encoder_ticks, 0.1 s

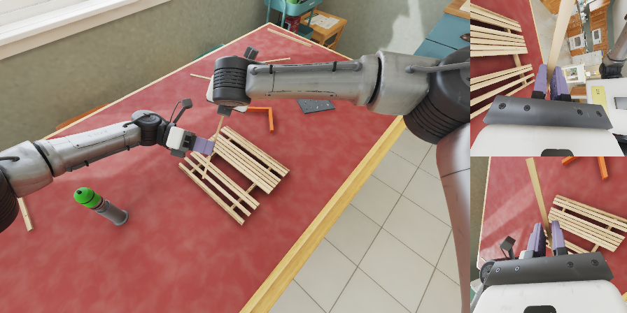R joints 107 21 -108 91 68 -66 -76, 649 -55 274, 62 0 -79, -33 -91 -26, 15. L joints 91 24 -117 74 5 60 125, 563 10 192, -33 -91 -26, -61 0 79, 11. Torso joints 354. Base. Head -9 57. Camera 229 -11 650, 54 -8 -84, -15 -99 0
3264,2283,822,3089,2817,1292,1181,15,3089,2326,722,2885,2109,2726,3470,11,354,0,0,2048,1947,2696

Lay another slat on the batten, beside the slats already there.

3271,2287,830,3088,2839,1284,1166,50,3089,2326,722,2884,2109,2726,3470,0,354,0,0,2048,1948,2697
